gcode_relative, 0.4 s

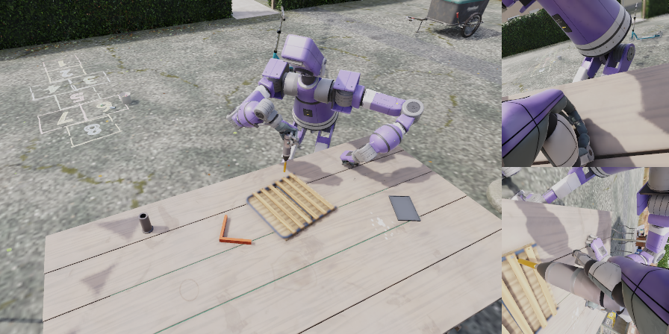R 514 74 225, 51 58 -64, -85 43 -28, 0, tips 71 93 79, 21 36 83, 4 38 72, -12 43 47. L 222 303 -5, -28 12 -95, 39 92 0, 0, tips 18 -40 105, 19 -54 107, 6 -45 63, -10 -43 55. Base. Camera 1595 383 1063, -69 -33 -64, -43 90 -1

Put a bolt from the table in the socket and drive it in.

T2 G91 G1 X-0.7 Y0.0 Z19.6
T2 M100 (thumb) -0.1 1.2 0.9
T2 M100 (index) 0.0 -1.2 1.0
T2 M100 (middle) 0.0 -0.8 1.4
T2 M100 (ring) 0.0 0.8 2.5
